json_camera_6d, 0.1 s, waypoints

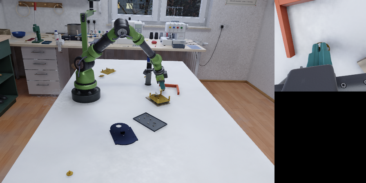R 169 -31 1409, 26 72 64, -3 67 -74, 3. Camera 571, 4 -91 -41
{"arm": {"position": [0.169, -0.031, 1.409], "rotation": [0.964, -0.179, -0.196, -0.027, 0.669, -0.743], "gripper": 0.003}}

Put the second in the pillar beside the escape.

{"arm": {"position": [0.169, -0.037, 1.407], "rotation": [0.965, -0.189, -0.184, -0.012, 0.666, -0.746], "gripper": 0.004}}
